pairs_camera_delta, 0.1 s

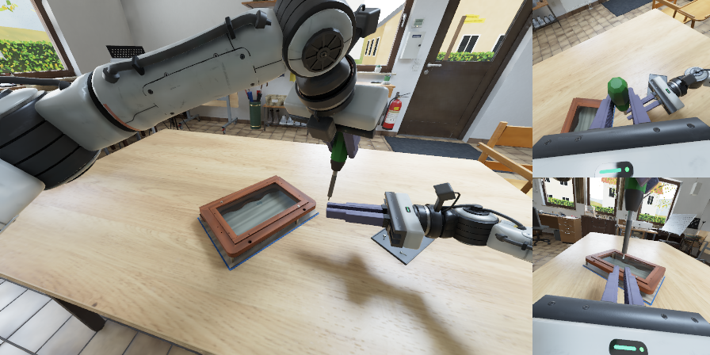R 160 80 467, -93 -5 37, 34 -52 78, 11. L 158 -60 391, 45 29 84, 77 35 -53, 30. Base. Camera 438, 0 -84 -55

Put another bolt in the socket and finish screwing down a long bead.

R: position x=+16 y=+0 z=-5 rotation rx=-0.7 ry=+0.5 rz=-0.3 | L: position x=-10 y=-9 z=+10 rotation rx=+0.0 ry=+0.0 rz=-0.1 grip=-29 | base forward=+0 left=+0 turn_left=+0.0
